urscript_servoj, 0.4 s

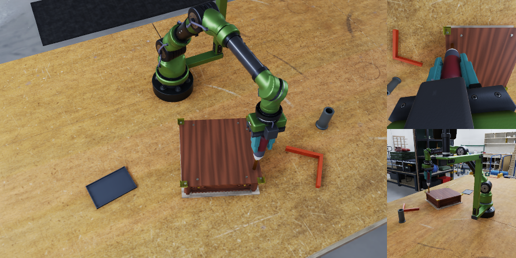R joints -13 32 -5 66 -26 91 -8, 517 78 232, 11 -2 -99, -19 -98 0, 33. Camera 943 -341 1097, -53 24 -81, 41 91 1
servoj([-0.2226, 0.5624, -0.0935, 1.1467, -0.4544, 1.5824, -0.1362])
rq_move(164)

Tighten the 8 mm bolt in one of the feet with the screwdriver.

servoj([-0.2226, 0.5649, -0.0932, 1.1519, -0.4518, 1.5758, -0.1324])
rq_move(193)
